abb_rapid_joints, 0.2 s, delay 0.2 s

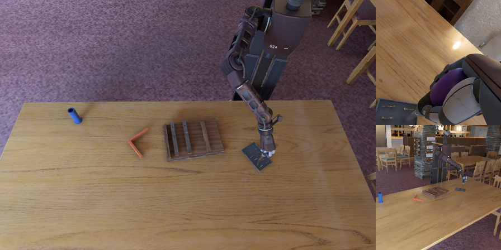R joints 86 15 -118 74 64 -31 61, 591 30 155, -6 11 -99, 92 39 -1, 22, tips 14 23 104, 20 56 105, 5 58 105, -8 36 47, -18 35 43. Torso joints 741. Base. Camera 1159 -260 1180, -52 -10 -85, -22 98 2
MoveAbsJ [85.8,15.5,-117.7,74.1,63.6,-31.1,60.8], vmax, fine, tool0;
g_MoveTo 21.8;
Set_thumb [13.6,22.5,104.1];
Set_index [19.5,55.5,104.6];
Set_middle [5.1,58.2,104.7];
Set_ring [-8.2,36.0,47.1];
Set_little [-17.9,34.8,43.0];
Set_torso [740.6];
Set_base [0.0,0.0,0.0];

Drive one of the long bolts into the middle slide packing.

MoveAbsJ [83.3,16.5,-113.4,66.3,95.2,-27.8,11.2], vmax, fine, tool0;
g_MoveTo 6.9;
Set_thumb [14.7,37.4,100.2];
Set_index [18.7,48.3,102.8];
Set_middle [5.0,51.0,102.3];
Set_ring [-8.2,36.1,46.8];
Set_little [-17.6,34.8,43.0];
